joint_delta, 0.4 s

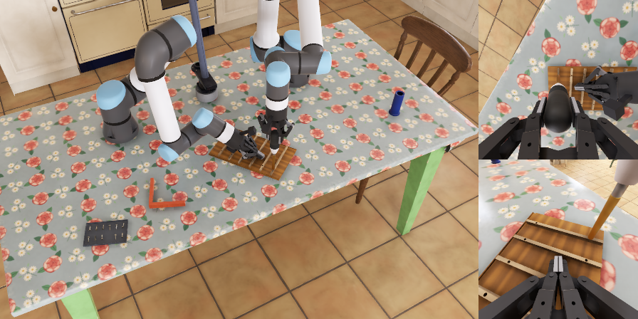R joints 25 38 132 216 65 158, 462 32 792, 41 66 -63, 85 -52 1, 0. L joints 24 17 94 111 90 -27, 544 55 956, 2 0 -100, -78 -62 -1, 36. Camera 1603 -565 2151, -62 28 -73, 42 91 -1

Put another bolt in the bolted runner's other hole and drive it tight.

R502505497496504500500 L500484461445500500491
